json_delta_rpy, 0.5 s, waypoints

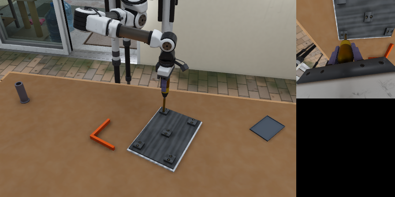R 598 216 942, 0 0 -100, 98 -18 0, 35. Base. Camera 1552 299 1671, -75 -13 -64, -17 98 1

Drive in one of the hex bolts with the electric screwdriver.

{"arm": {"position": {"x": 2.7, "y": 0.5, "z": -1.5}, "rotation": {"roll": 0.1, "pitch": 0.0, "yaw": 0.0}, "grip": 0.01}, "base": {"forward": 0.0, "left": 0.2, "turn_left": 0.0}}
